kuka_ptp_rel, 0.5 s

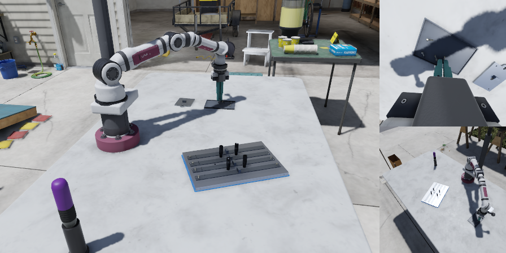R joints -51 73 39 -23 81 96, 355 441 790, 0 0 -100, -92 -38 0, 3. Camera 501 -946 1355, -19 87 -46, 98 20 -3

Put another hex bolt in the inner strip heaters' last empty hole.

PTP_REL {A1 0.00, A2 0.47, A3 -0.04, A4 0.19, A5 -0.53, A6 0.20}
GRIP(0.0)
